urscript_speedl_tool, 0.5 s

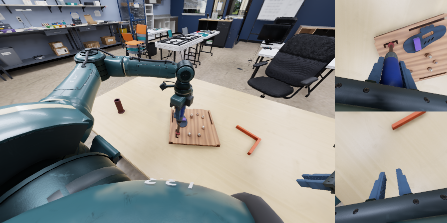R 446 408 112, -15 94 31, 90 0 43, 24. L 59 370 379, 0 100 0, 57 0 82, 32. Base. Head 35 43. Camera 543, 0 68 73, 100 0 0

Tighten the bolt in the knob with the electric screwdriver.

speedl(in_tool([0.000, 0.000, 0.000, 0.00, 0.00, 0.00]), a=5) # right
rq_move(200) # right
speedl(in_tool([0.000, 0.000, 0.002, 0.00, 0.00, 0.00]), a=5) # left
rq_move(255) # left
set_base([0.000, 0.000, 0.000])
set_head([0.00, 0.00])
